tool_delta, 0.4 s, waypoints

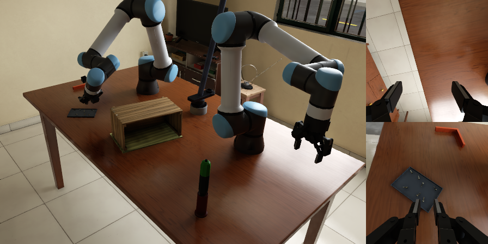R -467 766 1549, -33 74 59, 79 -13 60, 24. L 457 616 909, 0 100 1, -50 -1 87, 84. Camera 1638, 2 49 87, 100 -4 0

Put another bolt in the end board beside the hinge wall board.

R473493562497515523501 L500500500501500500500
